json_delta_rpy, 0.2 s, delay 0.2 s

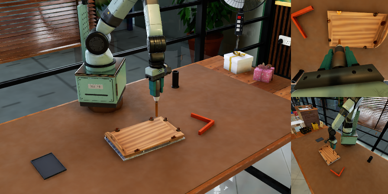R 315 -224 209, 0 0 -100, -62 -79 0, 37. Camera 485 -1601 875, -14 88 -45, 99 15 -2

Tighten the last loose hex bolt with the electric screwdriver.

{"arm": {"position": {"x": -34.6, "y": -31.6, "z": -1.7}, "rotation": {"roll": 0.5, "pitch": 0.3, "yaw": -0.8}, "grip": 0.29}}
